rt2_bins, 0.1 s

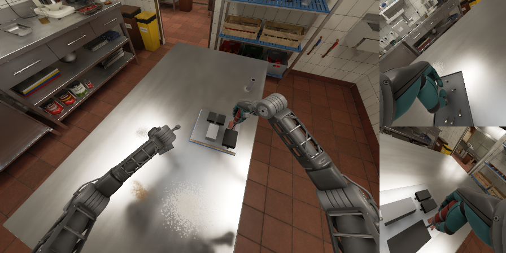R 621 -255 925, -5 1 -100, 98 20 -5, 27, tips 15 25 124, 24 66 125, 6 67 125, -10 43 56. L 562 182 793, 1 1 -100, -62 -79 -2, 2, tips 17 -35 106, 18 -59 108, 6 -43 74, -10 -40 66. Base. Head 0 58. Camera 228 0 1476, 52 0 -85, 0 -100 0

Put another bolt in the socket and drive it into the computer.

0 128 128 128 128 128 128 223 128 128 128 128 128 128 128 128 128 128 128 128 128 128 128 128 128 128 251 128 128 128 128 128 128 128 128 128 128 128 128 128 128 128 128 128
